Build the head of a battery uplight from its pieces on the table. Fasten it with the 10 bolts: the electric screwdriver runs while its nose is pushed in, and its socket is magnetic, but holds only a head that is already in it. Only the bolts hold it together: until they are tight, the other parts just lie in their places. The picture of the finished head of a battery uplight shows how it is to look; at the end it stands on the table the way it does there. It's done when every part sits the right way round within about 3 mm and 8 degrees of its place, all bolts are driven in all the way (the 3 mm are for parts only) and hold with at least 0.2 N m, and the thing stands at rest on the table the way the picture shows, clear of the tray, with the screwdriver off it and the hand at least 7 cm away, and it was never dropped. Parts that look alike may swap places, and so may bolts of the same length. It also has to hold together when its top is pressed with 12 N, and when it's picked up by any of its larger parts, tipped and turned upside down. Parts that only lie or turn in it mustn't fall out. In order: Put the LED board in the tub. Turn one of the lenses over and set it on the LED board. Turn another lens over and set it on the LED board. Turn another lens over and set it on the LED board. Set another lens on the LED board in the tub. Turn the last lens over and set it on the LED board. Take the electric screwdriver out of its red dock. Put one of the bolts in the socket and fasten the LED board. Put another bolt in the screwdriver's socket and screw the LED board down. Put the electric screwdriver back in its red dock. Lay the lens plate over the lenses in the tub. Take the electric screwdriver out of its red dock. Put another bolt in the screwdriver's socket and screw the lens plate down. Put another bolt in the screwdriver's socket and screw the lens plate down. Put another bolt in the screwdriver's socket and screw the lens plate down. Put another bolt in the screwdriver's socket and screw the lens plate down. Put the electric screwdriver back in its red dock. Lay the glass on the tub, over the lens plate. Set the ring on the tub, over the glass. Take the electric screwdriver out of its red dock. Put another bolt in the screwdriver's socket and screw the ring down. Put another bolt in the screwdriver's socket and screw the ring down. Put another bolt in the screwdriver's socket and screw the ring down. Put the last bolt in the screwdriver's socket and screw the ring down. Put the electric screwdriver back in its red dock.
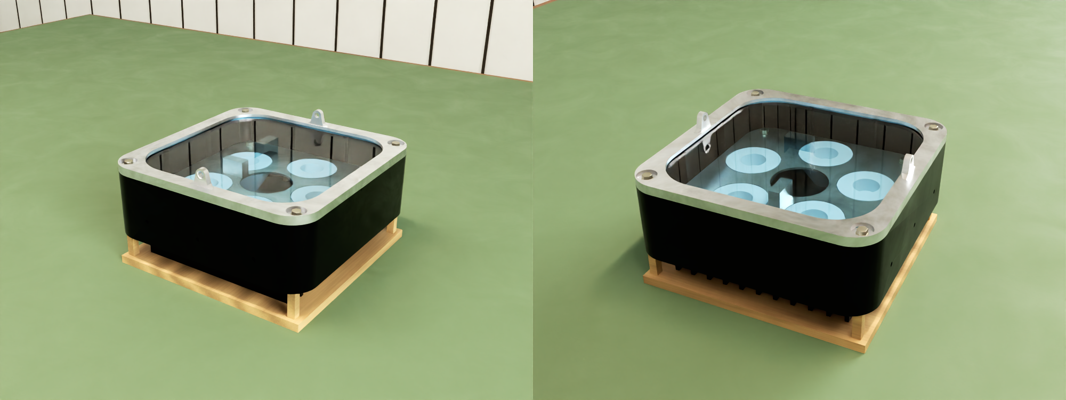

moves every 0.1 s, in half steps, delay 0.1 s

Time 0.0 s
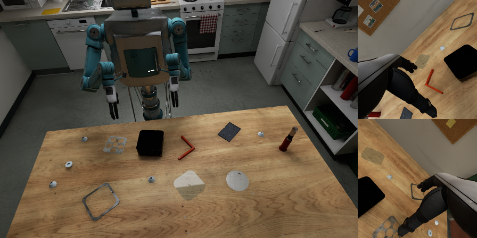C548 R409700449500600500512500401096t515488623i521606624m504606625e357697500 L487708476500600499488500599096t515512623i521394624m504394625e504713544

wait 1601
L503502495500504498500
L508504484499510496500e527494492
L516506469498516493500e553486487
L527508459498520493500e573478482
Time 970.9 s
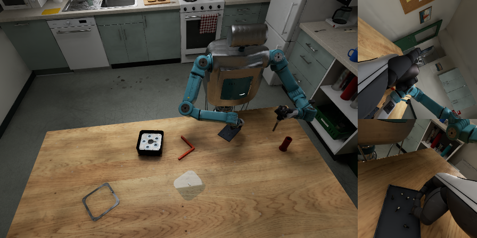C548 R587777472487598515592507538000t517542606i519554608m506545563e507734478 L624701452421468552558488581000t565404578i520470572m505470563e694739513

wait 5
R500494500
R500480500
R500462500
R500442500
R500440502i504485489
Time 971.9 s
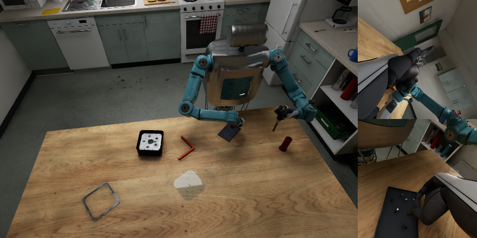C548 R587772472487598515592507538000t517542606i519554608m506545563e507732477 L624701452421468552558488581000t565404578i520470572m505470563e694739513

R500454500
R500474500
R500488500t504515490
hold
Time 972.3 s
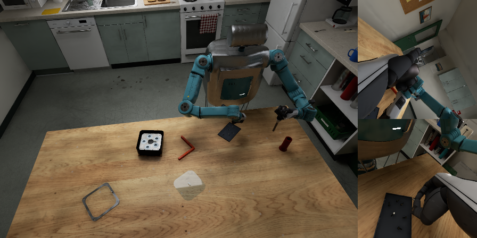C548 R587762472486598515592507538000t517542606i519554608m506545563e507729475 L624701452421468552558488581000t565404578i520470572m505470563e694739513

hold
hold
hold
B500499500
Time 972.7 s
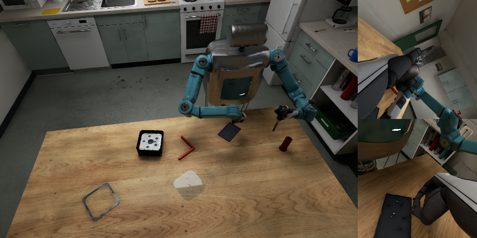C548 R587762472486598515592507538000t518541606i519554607m506545563e507728475 L624701452421468552558488581000t565404578i520470572m505470563e694739513

B500495498
B501489495
B502482492
B503475490
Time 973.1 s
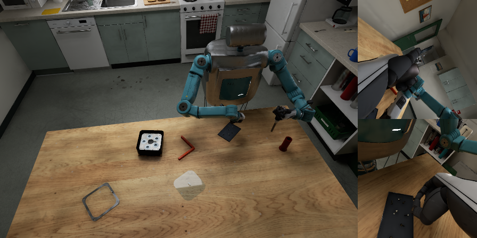C548 R583762472487598516593507537000t518541606i519554607m506545563e504728475 L620701451421468552558488580000t565404578i520470572m505470563e691739512

B503468487
B503462484
B503456482
B504451480
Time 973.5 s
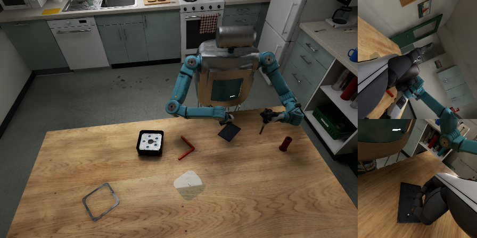C548 R564762469487598516594507533000t518541606i519554607m506545563e487728475 L600701446424468556562488578000t565404578i520470572m505470563e675739505

B505446478
B505442476
B505438474
B505436473
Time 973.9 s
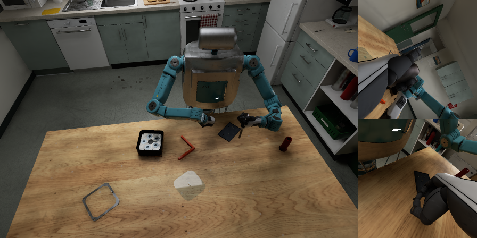C548 R533762466489598517596507526000t518541606i519554607m506545563e458728478 L567701441428468561567488573000t565404578i520470572m505470563e648739495

B505434472
B505432472
B505430471
B505430471
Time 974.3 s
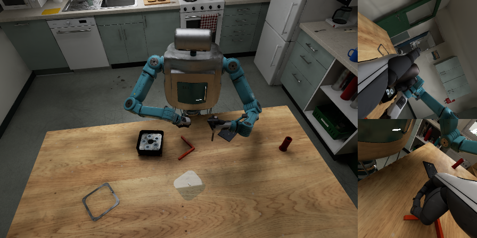C548 R495762465490598518598507518000t518541606i519554607m506545563e422728484 L527701438433468567573488567000t565404578i520470572m505470563e612739484

B505431471
Rt503515490 B505432472
B505434473
B505437474
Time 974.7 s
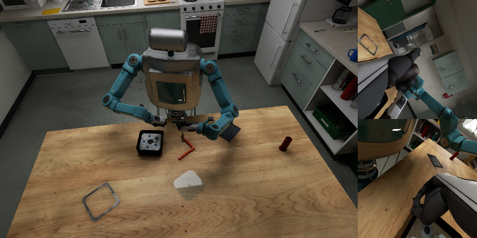C548 R456762469492598519599507509000t518541606i519554607m506545563e384728494 L485701438440468573579488560000t565404578i520470572m505470563e574739477

B504440475
B504444477
B504448478
B504453480
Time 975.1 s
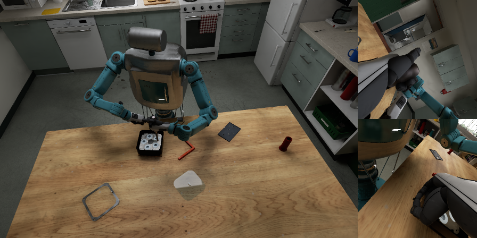C548 R423762474493598519600507501000t518541606i519554607m506545563e353728505 L450701442446468578584488554000t565404578i520470572m505470563e541739473

B504459483
B503465486
B502471488
B502477490
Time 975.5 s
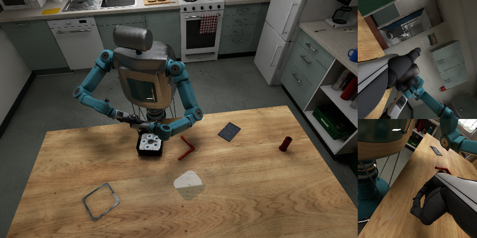C548 R401762479494598520600507496000t518541606i519554607m506545563e331728514 L426701445450468580586488549000t565404578i520470572m505470563e517739472

B502484493
B501491496
hold
hold
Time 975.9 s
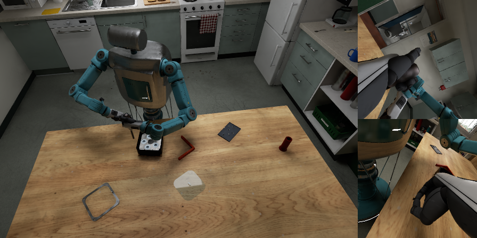C548 R393762481495598520600507494000t518541606i519554607m506545563e323728519 L418701447451468581587488548000t565404578i520470572m505470563e507739472

hold
hold
hold
R500500500
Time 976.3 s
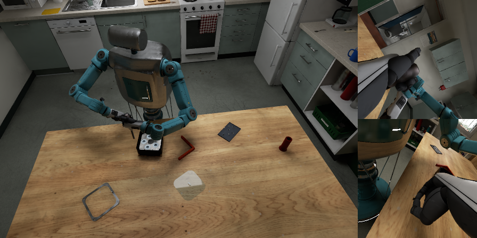C548 R394762481495598520600507494000t518541606i519554607m506545563e323728518 L418701447451468581587488548000t565404578i520470572m505470563e508739472

hold
hold
Ri504485488
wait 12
R501500496499502498500
R502498492499504498500
R506494483496508493500
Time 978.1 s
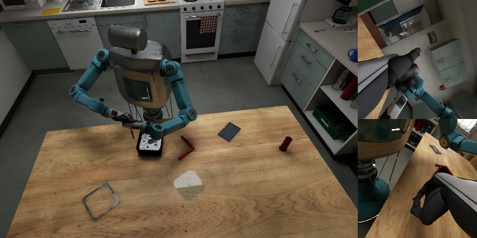C548 R394762481496598519600506493000t518541606i519554607m506545563e323729519 L418701447451468581587488548000t565404578i520470572m505470563e508739472

R511490472493514486500
R514488460492520482500
R516486453491524479500
R517486451492528475500
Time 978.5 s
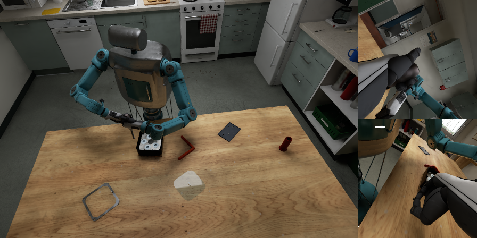C548 R397760473508599514598495481000t518541606i519554607m506545563e323730520 L418701447451468581587488548000t565404578i520470572m505470563e508739472

R515484450494532474500
R510484453499532473500
R509484455501530471500
R509486459505530472500
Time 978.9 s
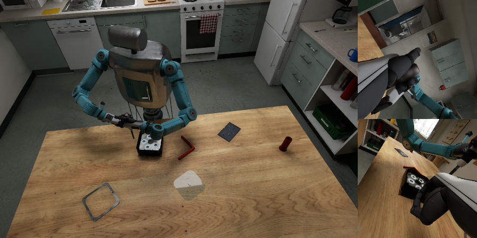C548 R401756463530595507588475460000t518541606i519554607m506545563e324733522 L418701447451468581587488548000t565404578i520470572m505470563e508739472

R505486464509528473500
R502488468511526472500
R503490472511524472500
R500490475513520472500
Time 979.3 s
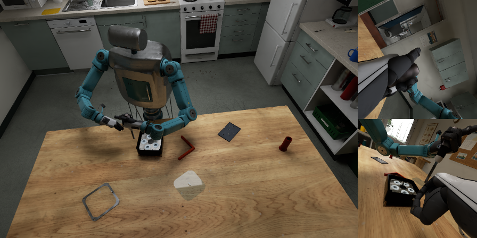C548 R402753455550586506571462441000t518541606i519554607m506545563e326738525 L418701447451468581587488548000t565404578i520470572m505470563e508739472

R499490479515518473500
R499492481517516473500
R496492483519516474500
R495492486519514474500
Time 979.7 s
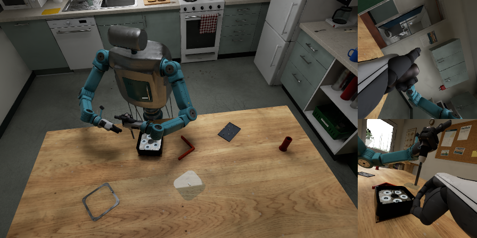C548 R403751450568573507554457428000t518541606i519554607m506545563e329741527 L418701447451468581587488548000t565404578i520470572m505470563e508739472

R495492486519512474500
R493492488522510472500
R492492490524508471500
R492492492524508471500
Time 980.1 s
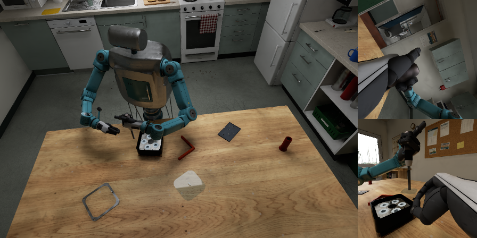C548 R402748448582556511539460417000t518541606i519554607m506545563e332744528 L418701447451468581587488548000t565404578i520470572m505470563e508739472

R491494494524506471500
R491494494524504469500 L496496501
R491496496526502470500 L491490504500502500500
R488496497526498470500 L475476510500504500500
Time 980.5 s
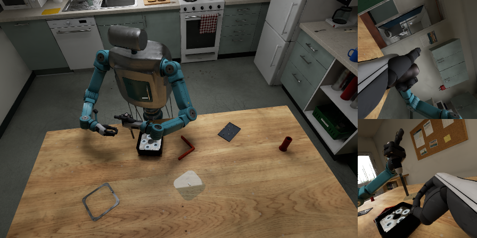C548 R401746446593533516527469409000t518541606i519554607m506545563e335747529 L418700447451468581587488548000t565404578i520470572m505470563e507739472

R486494497526498470500 L459462516498506500500
R486494498526496470500 L443448521498508500500
R485496500526494470500 L434436522500510500500
R485496502526492472500 L430434525500512498500
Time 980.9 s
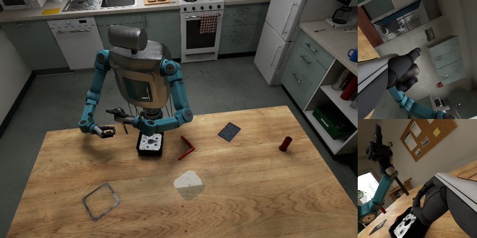C548 R398743446597507523524481405000t518541606i519554607m506545563e338748529 L408691451456468584590489543000t565404578i520470572m505470563e501737467

R485496502525490473500 L428438525499510498500
R487496503522492477500e501498496 L430440523498510500500
R491496502517494482500 L434444522500508500500
R493498502511496488500 L450456518500506500500
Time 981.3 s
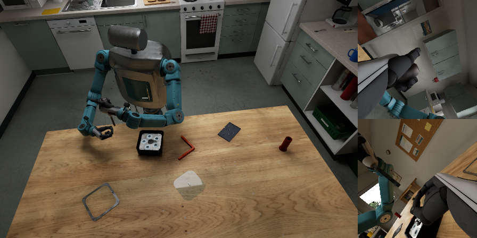C548 R395742447595484528527494404000t518541606i519553607m506545563e340749528 L393678456464468587593488534000t565404578i520470572m505470563e487730460

R496498501508498494500 L470472513500504500500
L486486507
Ri504484488
hold
